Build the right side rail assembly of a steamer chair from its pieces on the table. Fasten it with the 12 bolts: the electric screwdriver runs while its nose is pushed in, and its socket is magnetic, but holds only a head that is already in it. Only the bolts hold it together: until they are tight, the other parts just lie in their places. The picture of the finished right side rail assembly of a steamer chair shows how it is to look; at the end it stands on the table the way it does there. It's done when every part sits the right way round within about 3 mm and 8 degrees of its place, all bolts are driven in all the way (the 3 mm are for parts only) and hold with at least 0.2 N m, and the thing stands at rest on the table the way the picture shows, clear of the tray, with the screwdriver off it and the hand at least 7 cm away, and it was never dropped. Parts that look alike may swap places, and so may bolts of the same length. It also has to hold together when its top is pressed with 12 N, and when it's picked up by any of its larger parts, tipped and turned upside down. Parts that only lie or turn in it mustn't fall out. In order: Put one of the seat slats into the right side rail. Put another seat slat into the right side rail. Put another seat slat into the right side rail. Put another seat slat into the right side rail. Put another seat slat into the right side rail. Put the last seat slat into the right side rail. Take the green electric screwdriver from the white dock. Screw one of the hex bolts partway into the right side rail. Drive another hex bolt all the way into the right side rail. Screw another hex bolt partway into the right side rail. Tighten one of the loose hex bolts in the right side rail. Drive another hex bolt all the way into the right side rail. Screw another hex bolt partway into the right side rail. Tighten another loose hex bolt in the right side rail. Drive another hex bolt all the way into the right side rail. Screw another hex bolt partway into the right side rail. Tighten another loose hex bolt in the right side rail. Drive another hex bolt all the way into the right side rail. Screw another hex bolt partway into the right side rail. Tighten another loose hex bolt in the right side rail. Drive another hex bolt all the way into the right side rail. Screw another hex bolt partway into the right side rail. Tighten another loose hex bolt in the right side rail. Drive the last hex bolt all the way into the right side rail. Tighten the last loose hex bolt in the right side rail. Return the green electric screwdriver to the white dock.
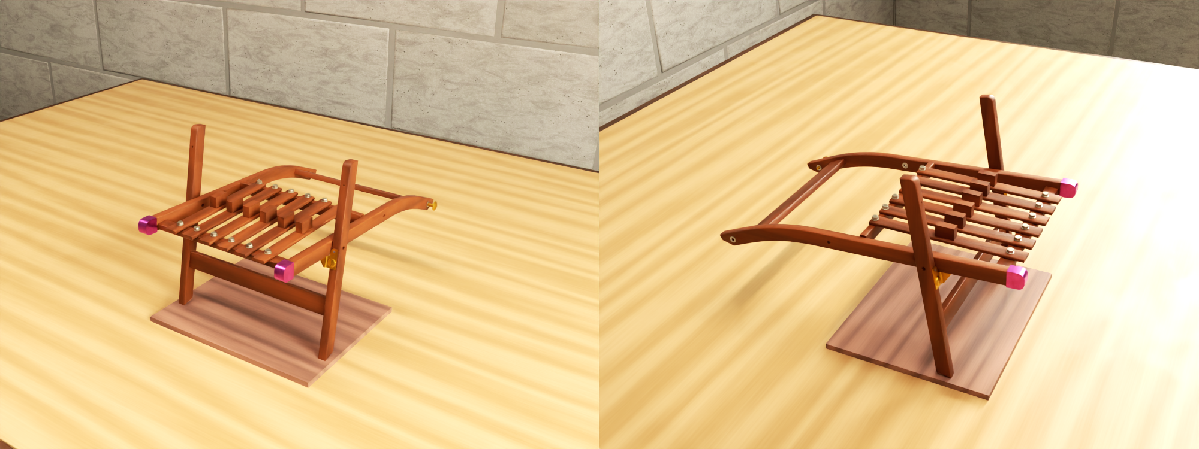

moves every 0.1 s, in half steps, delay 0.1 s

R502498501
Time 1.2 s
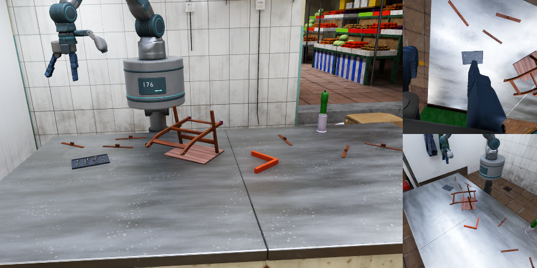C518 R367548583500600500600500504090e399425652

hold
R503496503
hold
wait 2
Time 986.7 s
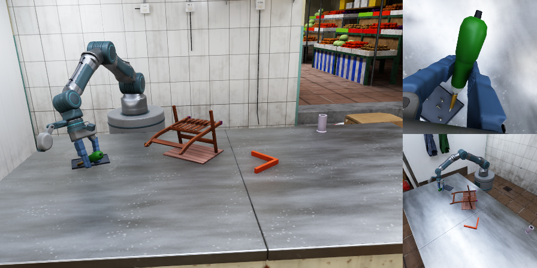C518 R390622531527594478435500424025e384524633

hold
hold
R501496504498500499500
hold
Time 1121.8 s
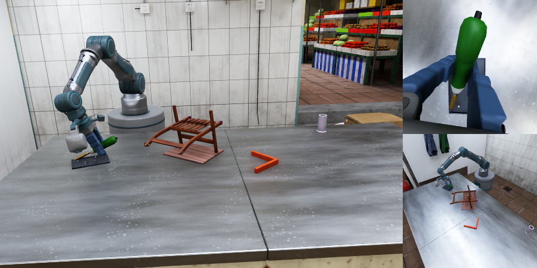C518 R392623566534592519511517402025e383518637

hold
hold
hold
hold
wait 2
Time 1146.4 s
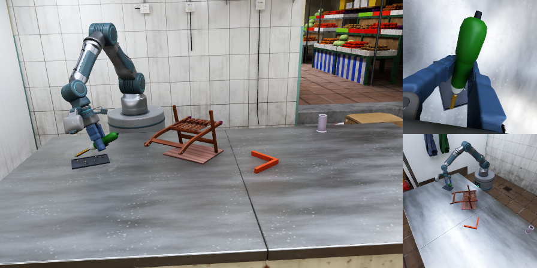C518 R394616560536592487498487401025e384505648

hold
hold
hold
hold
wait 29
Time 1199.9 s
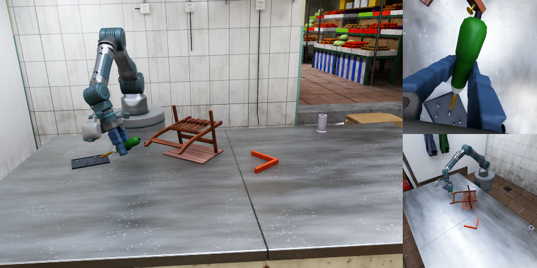C518 R417618553534593489477497403025e396510642

R478506509500496500500
R486508509
R491508506500498500500
R497508503
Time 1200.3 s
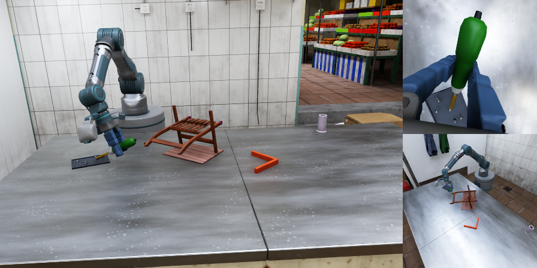C518 R414620554535593490479497402025e394510642

R498506500
hold
hold
hold
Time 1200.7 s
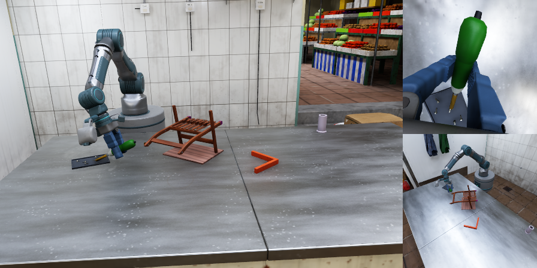C518 R413622554535593491480498402025e394511641

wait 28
R499496504
R497496505
hold
R497496503
R497496503
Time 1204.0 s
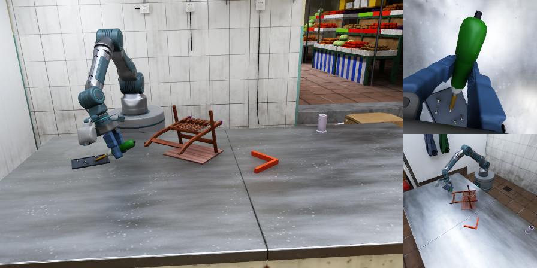C518 R413622554535593491479498402025e393511641

R497496503
R497496503
R497496505
hold
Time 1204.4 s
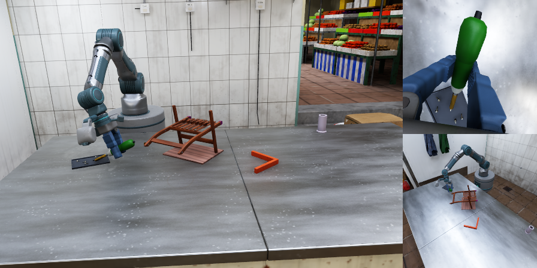C518 R412622555535593491479498402025e393511641

R499496504
R497496505
R495496505
R493496506
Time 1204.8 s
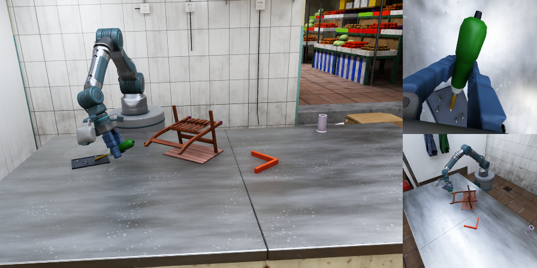C518 R411622555535593491479498402025e393510642

R491498504500498498500
R487498505
R487498505500498498500
R487496505
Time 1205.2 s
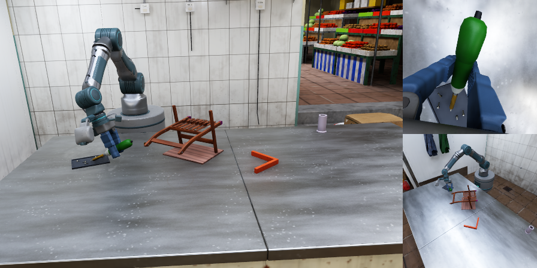C518 R409622556535593491481498402025e392510642

R487496505
R487496505
R487498505
R486498503
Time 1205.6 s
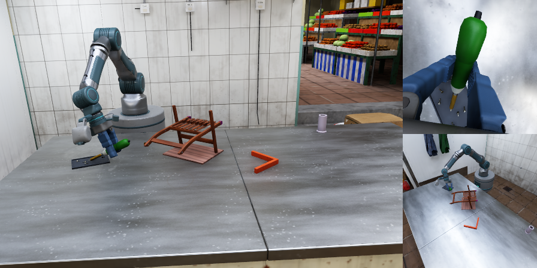C518 R406622557535593491481498402025e390510642

R486498503
R489498505
R489498505
R489498505
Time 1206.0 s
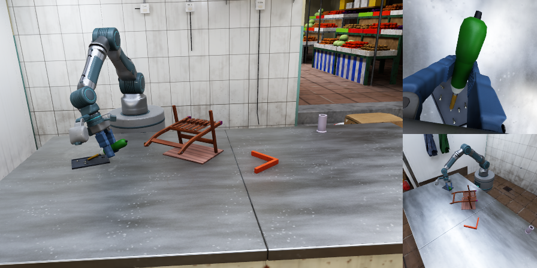C518 R404622557535593491481498402025e389510643

R487498505500498498500
R488498509500494498500
R489496513500490498500
R492496520500486498500
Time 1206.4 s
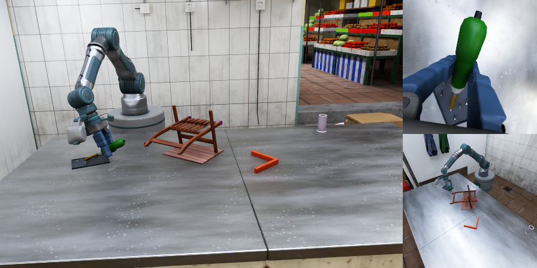C518 R401622558535593492483498401025e388510643

R495496522500482498500
R498496517
hold
hold
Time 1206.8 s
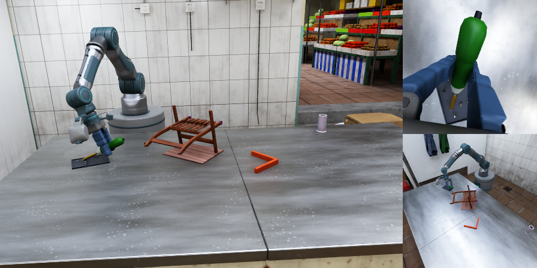C518 R400622561536593495492497400025e387509644

hold
hold
hold
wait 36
R499498504500498500500
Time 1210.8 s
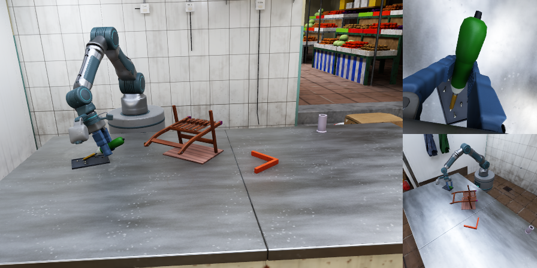C518 R400622561536593495492498400025e387509644

R497498507500496500500
R494496510500494498500
R490496509501494498500
R487496507
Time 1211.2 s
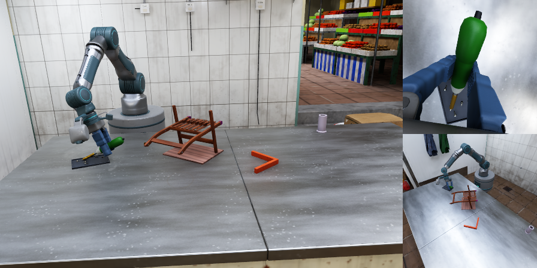C518 R399622562536593496495497400025e387509644

R486498503500498500500
R488498501
R488498501
R488496501
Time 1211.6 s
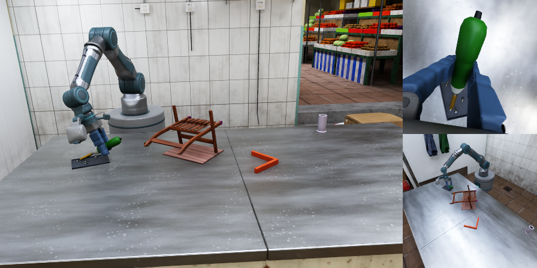C518 R396622562536593497497498400025e385509644

R486496503
R486496501
R487498497500504498500
R486496491500512498500
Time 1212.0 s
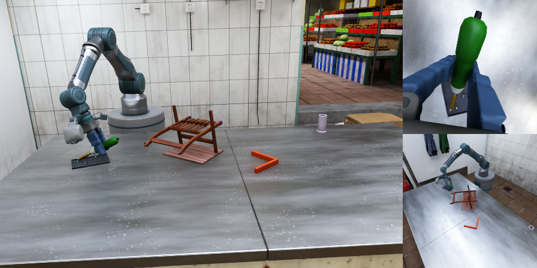C518 R393622562536593496496498400025e383510643

R485496487500516498500
R484496485500516498500
R489498488500512500500
R495498495
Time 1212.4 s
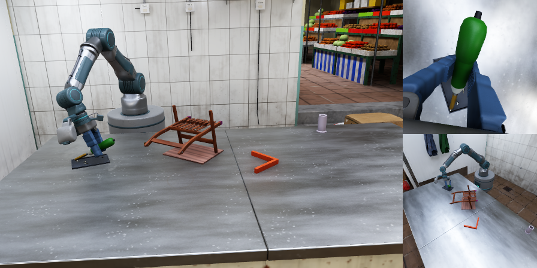C518 R390622559535593493485498401025e382510643

R498496500
hold
hold
hold
